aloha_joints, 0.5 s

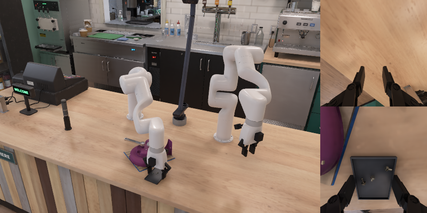R joints 35 55 8 69 -8 56 -131, 579 100 21, 1 0 -100, 9 100 0, 78. L joints -12 -8 -14 130 -2 58 -153, 431 520 201, 0 0 -100, -79 61 0, 40. Camera 1584 590 962, -81 -38 -44, -43 90 0
[-0.216, -0.147, -0.248, 2.275, -0.039, 1.014, -2.670, 0.44, 0.603, 0.958, 0.142, 1.209, -0.145, 0.976, -2.283, 0.87]

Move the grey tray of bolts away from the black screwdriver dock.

[-0.216, -0.147, -0.248, 2.275, -0.039, 1.014, -2.670, 0.44, 0.603, 0.960, 0.143, 1.216, -0.148, 0.968, -2.280, 1.00]
